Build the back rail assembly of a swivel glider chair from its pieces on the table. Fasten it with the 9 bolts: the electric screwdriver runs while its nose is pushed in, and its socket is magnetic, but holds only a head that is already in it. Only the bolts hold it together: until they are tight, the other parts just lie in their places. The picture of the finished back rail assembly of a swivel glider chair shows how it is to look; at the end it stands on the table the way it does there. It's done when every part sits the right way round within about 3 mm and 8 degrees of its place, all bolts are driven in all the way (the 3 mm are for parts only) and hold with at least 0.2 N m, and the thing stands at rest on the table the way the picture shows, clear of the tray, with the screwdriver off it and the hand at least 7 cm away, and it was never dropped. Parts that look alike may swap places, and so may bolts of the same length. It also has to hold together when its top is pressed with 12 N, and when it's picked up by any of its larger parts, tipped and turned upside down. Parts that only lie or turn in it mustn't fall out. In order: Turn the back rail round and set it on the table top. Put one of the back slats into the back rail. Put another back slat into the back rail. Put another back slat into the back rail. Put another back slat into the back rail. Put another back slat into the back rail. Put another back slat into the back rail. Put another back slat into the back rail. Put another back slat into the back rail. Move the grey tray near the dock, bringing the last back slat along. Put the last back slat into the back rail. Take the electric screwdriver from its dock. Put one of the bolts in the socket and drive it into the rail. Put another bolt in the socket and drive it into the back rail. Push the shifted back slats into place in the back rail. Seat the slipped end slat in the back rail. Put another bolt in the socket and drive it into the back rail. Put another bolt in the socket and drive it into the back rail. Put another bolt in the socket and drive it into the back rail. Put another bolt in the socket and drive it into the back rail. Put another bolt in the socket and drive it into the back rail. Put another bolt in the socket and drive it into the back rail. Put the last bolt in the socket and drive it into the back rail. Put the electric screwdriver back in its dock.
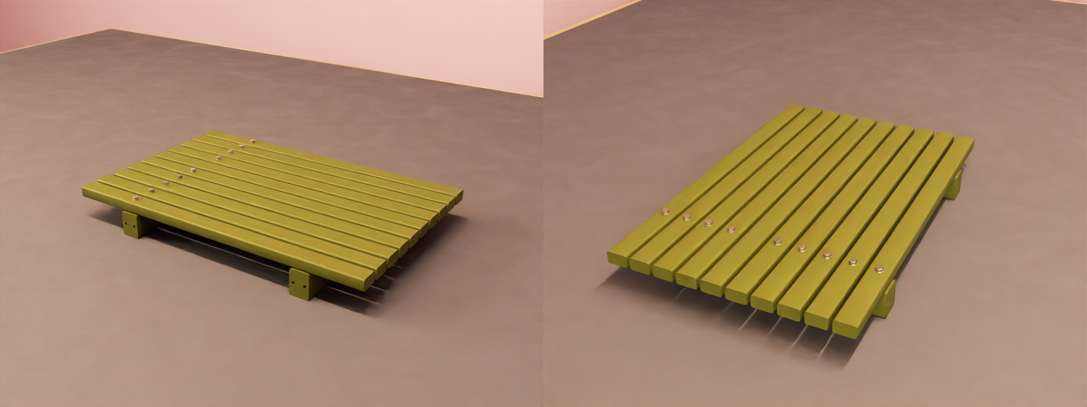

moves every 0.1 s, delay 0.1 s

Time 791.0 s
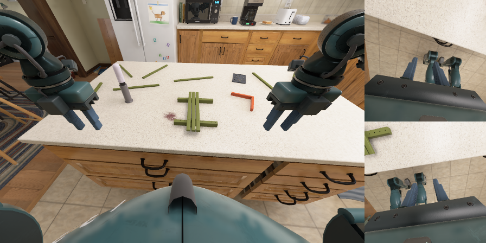C545 R568567310500600500600500500040e630525268 L436567311500600500600500500040e378515263 E500545

B503526481
B503522484
B503517487
B502512491
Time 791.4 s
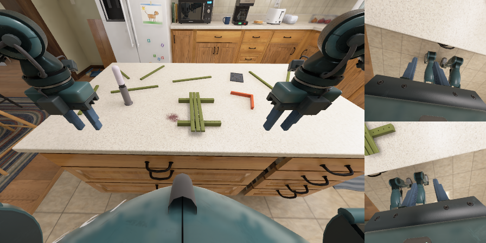C545 R568567310500600500600500500040e629525268 L436567311500600500600500500040e377515263 E500545

B501507495
hold
hold
hold
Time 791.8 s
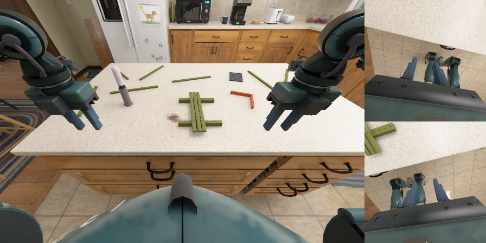C545 R568567310500600500600500500040e629525267 L436567311500600500600500500040e377515264 E500545

hold
hold
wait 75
L496502504
L488506511502499500500
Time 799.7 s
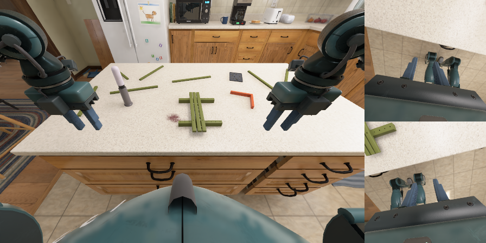C545 R568567310500600500600500500040e628525267 L436567311500600500600500500040e377515264 E500545

L479511520503498500500
L471514527504497500500
L466516530505497501500
L463517532506497501500
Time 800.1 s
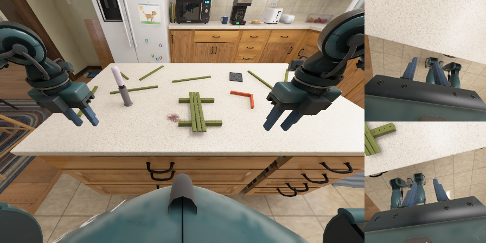C545 R568567310500600500600500500040e628525267 L426572320500600505600500503040e375519263 E500545

L463517533506498501500
L462517533505497501500
L463517532505497501500
L464517532506497501500
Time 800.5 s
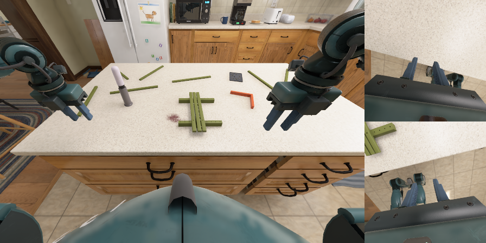C545 R568567310500600500600500500040e628525267 L408581336499599513600500508040e373525262 E500545

L465517532506497501500
L465516533506497501500
L465516533506497501500
L465516533506497501500
